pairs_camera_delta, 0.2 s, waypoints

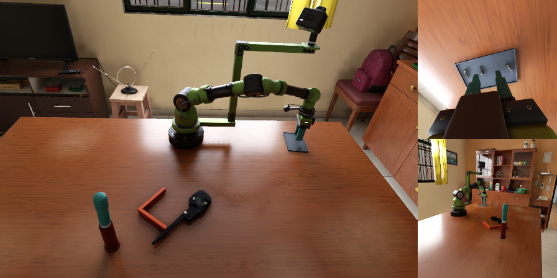R 436 -18 1294, -6 79 61, -13 60 -79, 36. Camera 797, 5 -79 -61

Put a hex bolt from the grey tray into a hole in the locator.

position x=+14 y=-7 z=+9 rotation rx=-0.1 ry=-2.4 rz=-2.1
